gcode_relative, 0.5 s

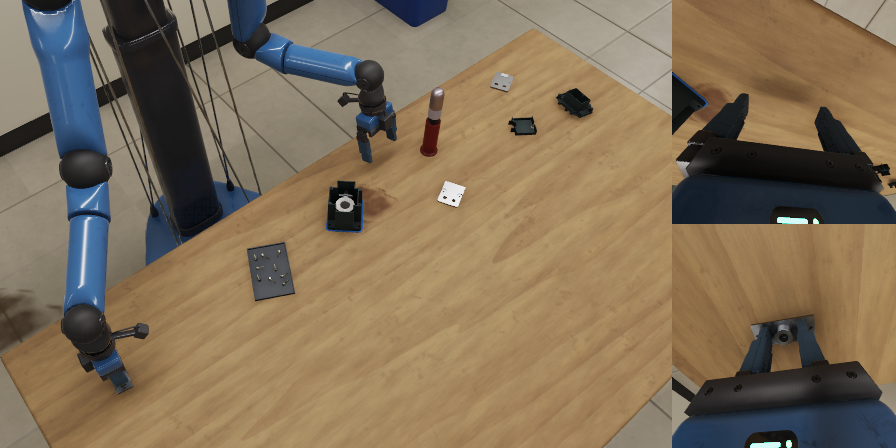R 499 -490 20, 0 0 -100, 99 -13 0, 37. L 393 360 54, 21 3 -98, -17 99 0, 94. Base. Camera 1246 -477 1359, -45 37 -81, 63 77 -1

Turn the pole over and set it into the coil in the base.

T1 G91 G1 X0.0 Y0.0 Z0.0 A0.0 B0.0 C0.0 S0.1
T2 G91 G1 X0.4 Y-0.5 Z0.5
